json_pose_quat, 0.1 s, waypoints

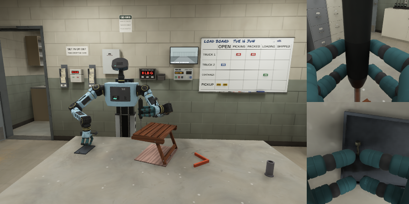R 472 -191 7, -1 0 -100, 100 1 -1, 3, tips 19 -10 109, 19 10 109, -19 10 109, -19 -10 109. L 655 272 343, 58 -81 -1, -81 -58 0, 21, tips 19 19 130, 19 -19 130, -19 -19 130, -19 19 130. Base. Camera 1825 425 625, -98 -6 -18, -6 100 0
{"right": {"position": [0.472, -0.191, 0.007], "rotation": [0.004, -0.705, -0.709, 0.003], "gripper": 0.003, "thumb": [0.019, -0.010, 0.109], "index": [0.019, 0.010, 0.109], "middle": [-0.019, 0.010, 0.109], "ring": [-0.019, -0.010, 0.109]}, "left": {"position": [0.655, 0.272, 0.343], "rotation": [0.323, 0.631, -0.324, 0.627], "gripper": 0.021, "thumb": [0.019, 0.019, 0.130], "index": [0.019, -0.019, 0.130], "middle": [-0.019, -0.019, 0.130], "ring": [-0.019, 0.019, 0.130]}, "base": [0.000, 0.000, 0.000]}

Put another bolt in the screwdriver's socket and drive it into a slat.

{"right": {"position": [0.472, -0.191, 0.008], "gripper": 0.004, "middle": [-0.019, 0.010, 0.108]}, "left": {"position": [0.654, 0.274, 0.332], "rotation": [0.325, 0.626, -0.327, 0.628], "gripper": 0.006, "thumb": [0.019, -0.003, 0.121], "index": [0.018, 0.016, 0.110], "middle": [-0.020, 0.018, 0.107], "ring": [-0.020, -0.016, 0.110]}, "base": [0.000, -0.001, 0.001]}
